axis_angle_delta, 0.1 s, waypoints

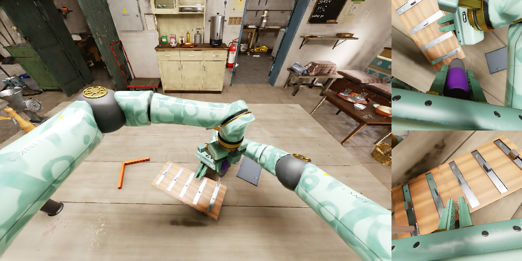R 456 -3 784, -55 45 -70, 63 77 0, 9. L 418 -88 937, 0 -1 -100, 43 -90 0, 33. Base. Camera 164 2 1339, 73 2 -68, 2 -100 0

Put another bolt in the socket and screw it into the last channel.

right position: 0.0 0.0 -0.5; rotation: -0.20 -0.63 -0.75 0.4; gripper: 0.9
left position: 0.0 0.0 -0.3; rotation: 0.00 -0.08 1.00 0.8; gripper: 2.3
base: 0.0 0.0 0.0
